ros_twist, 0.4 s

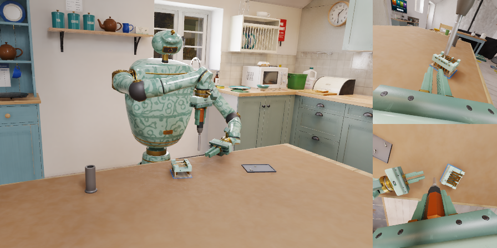R 480 2 242, -2 -1 -100, 33 -94 1, 29. L 487 60 77, 31 -93 -20, -95 -32 0, 11. Base. Camera 1618 -724 549, -84 48 -23, 49 87 4

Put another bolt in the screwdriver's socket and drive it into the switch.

right_twist: {linear: {x: -0.056, y: -0.176, z: -0.032}, angular: {x: 0.00, y: 0.00, z: 0.00}}
right_gripper: {position: 0.019}
left_twist: {linear: {x: 0.000, y: 0.000, z: 0.000}, angular: {x: 0.00, y: 0.00, z: 0.00}}
left_gripper: {position: 0.011}
cmd_vel: {linear: {x: 0.000, y: 0.000}, angular: {z: 0.000}}
